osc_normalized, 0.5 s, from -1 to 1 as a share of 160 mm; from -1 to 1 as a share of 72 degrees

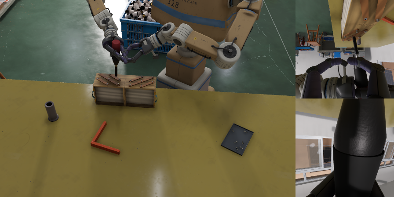R 555 -57 1060, 67 74 -8, -74 67 -4, 0, tips 0 24 143, 0 31 158. L 442 -111 982, 56 -66 -50, 77 64 0, 12, tips 0 14 130, 0 -14 131. Base. Camera 1282 576 1781, -60 -39 -70, -56 83 1

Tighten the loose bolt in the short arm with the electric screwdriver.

[-0.060, 0.030, 0.008, 0.062, -0.016, 0.065, 1.00, 0.000, 0.001, -0.013, 0.000, 0.000, 0.000, 0.000, 0.000, 0.000, 0.000, 0.000, 0.000, 0.81, 0.000, 0.000, 0.000, 0.000, 0.000, 0.000, 0.000, 0.000, 0.000]
